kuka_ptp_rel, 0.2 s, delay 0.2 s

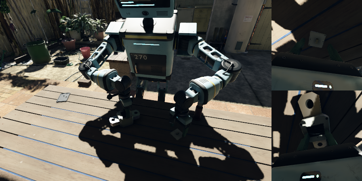R joints 91 20 -80 95 -112 93 124, 472 -53 72, -1 0 -100, -78 -62 1, 52. L joints 96 47 -90 96 -104 78 9, 505 262 44, -1 -1 -100, -66 -75 1, 77. Torso joints 427. Base. Camera 1108 221 690, -79 -26 -55, -28 96 -4

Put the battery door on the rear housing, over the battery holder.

R: PTP_REL {A1 2.40, A2 0.28, A3 0.15, A4 1.21, A5 2.35, A6 1.11, A7 1.01}
R: GRIP(51.4)
L: PTP_REL {A1 0.15, A2 0.06, A3 0.07, A4 0.11, A5 0.04, A6 0.11, A7 0.03}
SET_torso({t1 -0.9})
